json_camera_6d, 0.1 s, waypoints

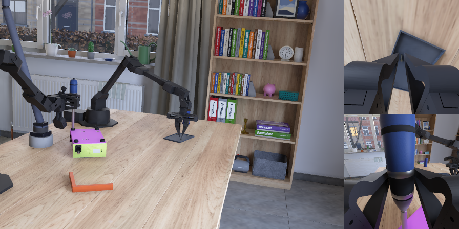R -425 -80 1701, 34 -25 91, 94 13 -32, 34. L 44 99 1909, -7 97 22, -97 -11 21, 9. Camera 1298, 7 -97 -22
{"right": {"position": [-0.425, -0.080, 1.701], "rotation": [0.038, -0.960, -0.279, 0.939, 0.129, -0.318], "gripper": 0.034}, "left": {"position": [0.044, 0.099, 1.909], "rotation": [-0.227, 0.198, -0.954, -0.971, -0.114, 0.208], "gripper": 0.009}}

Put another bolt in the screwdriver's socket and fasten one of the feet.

{"right": {"position": [-0.425, -0.080, 1.701], "rotation": [0.041, -0.958, -0.285, 0.937, 0.136, -0.322], "gripper": 0.029}, "left": {"position": [0.043, 0.101, 1.910], "rotation": [-0.225, 0.195, -0.955, -0.972, -0.117, 0.205], "gripper": 0.009}}
